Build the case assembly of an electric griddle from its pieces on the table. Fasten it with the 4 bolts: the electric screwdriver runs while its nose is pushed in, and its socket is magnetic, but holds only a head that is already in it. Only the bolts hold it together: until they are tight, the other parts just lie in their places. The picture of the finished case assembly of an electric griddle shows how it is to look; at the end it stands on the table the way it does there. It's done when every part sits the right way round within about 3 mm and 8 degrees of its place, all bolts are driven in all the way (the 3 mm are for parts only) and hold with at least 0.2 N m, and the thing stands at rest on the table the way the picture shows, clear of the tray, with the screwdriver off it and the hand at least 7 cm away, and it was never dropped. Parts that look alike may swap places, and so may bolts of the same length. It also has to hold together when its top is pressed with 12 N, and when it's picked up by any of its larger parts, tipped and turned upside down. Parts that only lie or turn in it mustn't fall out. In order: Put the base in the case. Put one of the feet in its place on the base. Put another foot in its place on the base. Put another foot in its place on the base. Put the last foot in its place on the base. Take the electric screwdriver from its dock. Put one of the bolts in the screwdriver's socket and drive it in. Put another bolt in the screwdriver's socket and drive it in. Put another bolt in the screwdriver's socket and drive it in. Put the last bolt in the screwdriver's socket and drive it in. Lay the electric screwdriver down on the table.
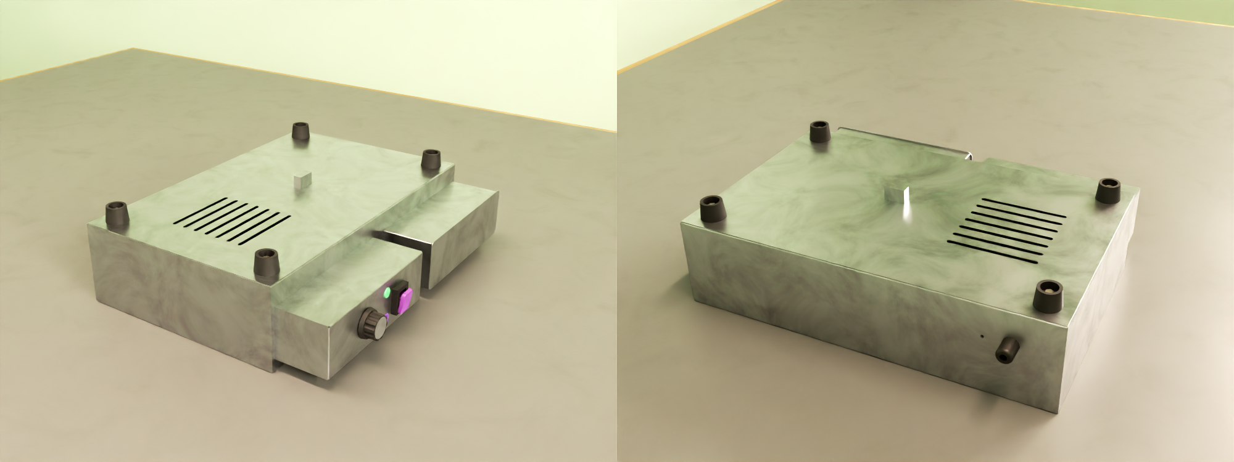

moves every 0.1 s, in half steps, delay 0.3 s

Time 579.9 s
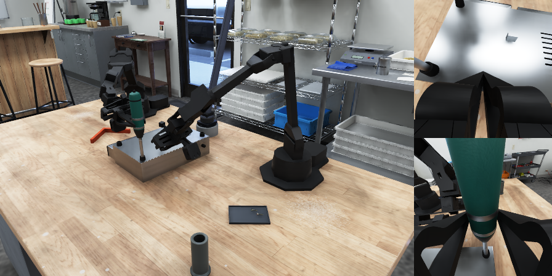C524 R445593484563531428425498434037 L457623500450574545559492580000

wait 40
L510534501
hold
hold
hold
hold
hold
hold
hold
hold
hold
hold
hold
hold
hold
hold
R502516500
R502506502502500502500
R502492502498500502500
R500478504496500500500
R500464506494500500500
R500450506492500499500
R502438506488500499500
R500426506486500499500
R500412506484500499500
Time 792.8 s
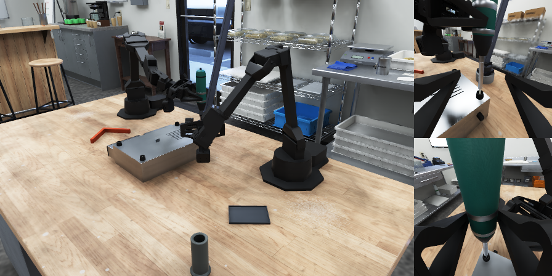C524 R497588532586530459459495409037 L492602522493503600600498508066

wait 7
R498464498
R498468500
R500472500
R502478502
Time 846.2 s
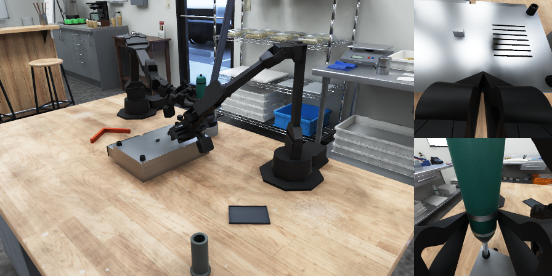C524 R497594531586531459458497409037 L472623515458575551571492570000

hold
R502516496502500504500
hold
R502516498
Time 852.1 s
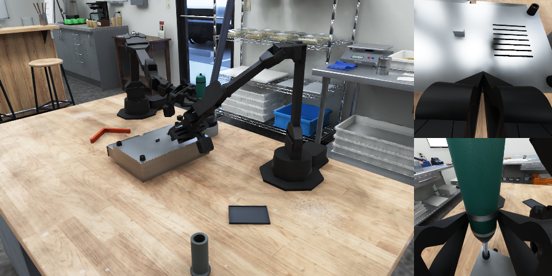C524 R497593531586531459458497409037 L472623515458575551571492570000

R500362504
R498374506
R495386508
hold
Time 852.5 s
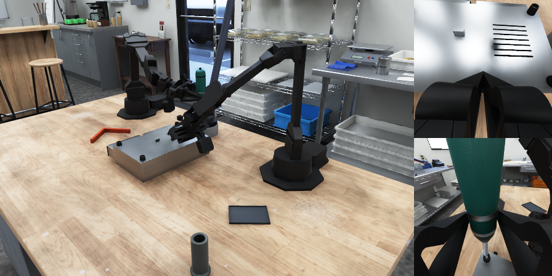C524 R497587531586529459458497409037 L472623515458575551571492570000

hold
hold
hold
hold
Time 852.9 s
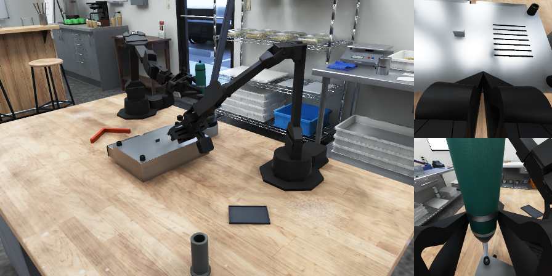C524 R497581531586529459458496409037 L472623515458575551571492570000

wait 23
L510532497497502492500
hold
hold
hold
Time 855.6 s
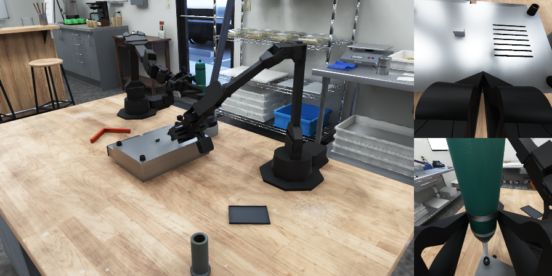C524 R497581531586529459458496409037 L472623515458575551571492570000

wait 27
R496420506 L510530497
R486416503488500493500 L506516498496502498500
R472412498488500497500 L500498498498500502500
R448406491490502503500 L494480498500500506500
R421402481489504511500 L490462499499500510514
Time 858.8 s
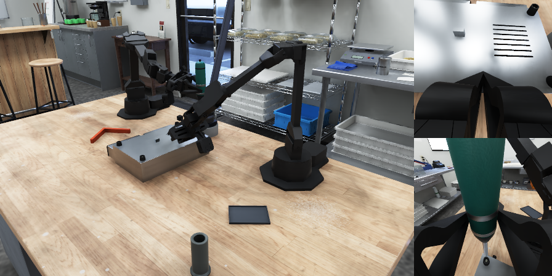C524 R497580531586529459458496409037 L472623515458575551571492570000

R397406475491506517500 L488450497499500512507
R384416473492508524500 L486440495499500514509
R376438472494510526500 L487434489495506516500
R374462472496512528500 L489432479487512519507
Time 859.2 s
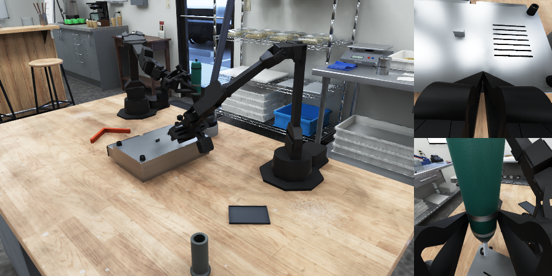C524 R491579530585536460459496409037 L472623515458575551571492570004

R375500476502512528500 L492434461476522525500
R375530482508512529500 L495440446466530532500
R375540488510510529500 L494446430456538535500
R370544494512510529500 L495450418448542537504
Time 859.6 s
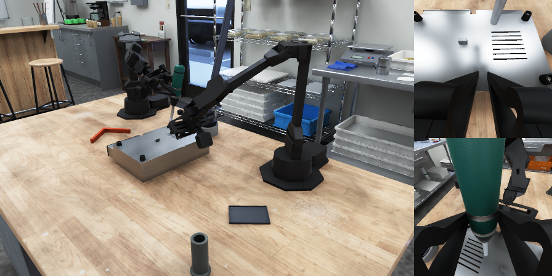C524 R472581525575551459456493411037 L472617514456575550574498567013

R368542498514512529500 L500454412444546536500
R368534502514514527500 L506456410442548534500
R369528506514514527500 L510454408442548532500
R369526512514514525500 L514452407440548528505
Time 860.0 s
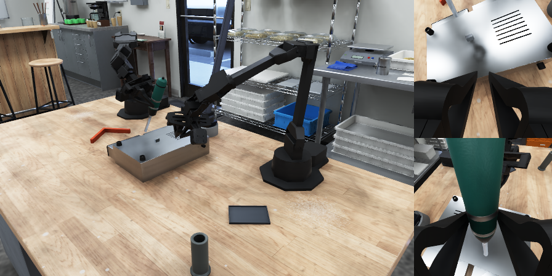C524 R452591523563567460453493412037 L472613504455579542585524547017

R371526518516514525500 L516452405438550524500
R370528524516516525500 L518452403438550522500
R370524528518516525500 L522452401437550518500
R372520532518516525500 L524450399437548516504
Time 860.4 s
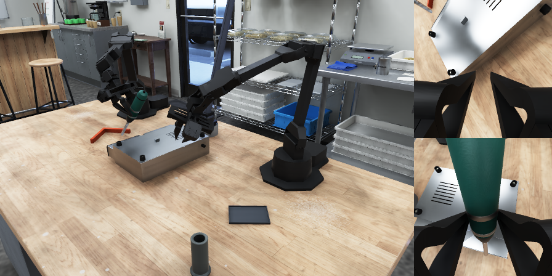C524 R432600524549580464448494415037 L475610490454584529589545510022

R371518536520516525500 L528448400435548510500
R369522542520518525500 L533446398435548506500
R371520548520518525500 L541444394436548502500
R370516552522518525500 L545442393436548500504
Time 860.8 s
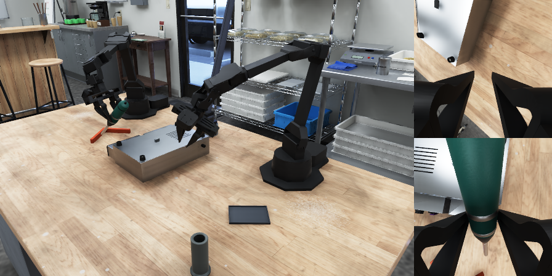C524 R412607529534590472442497418037 L480607475455588514583547469026

R372510554522518525500 L547442399440544496500
R374508556522520525500 L544444411446538495500
R376506560522520525500 L534450432456528495500
R376508566525522524500 L523456449468520498500
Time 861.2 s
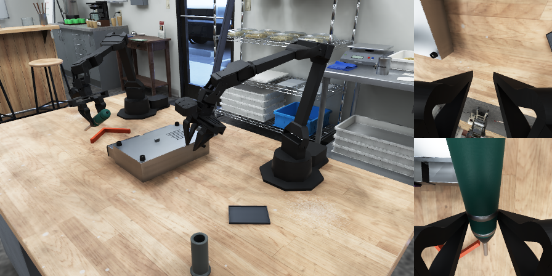C524 R392612537519597483435499424037 L487602460458591496569529434030

R380514566525522524500 L512464469478512501500
R384524567523522523500
R390536567522522525500
R396544567520520525500
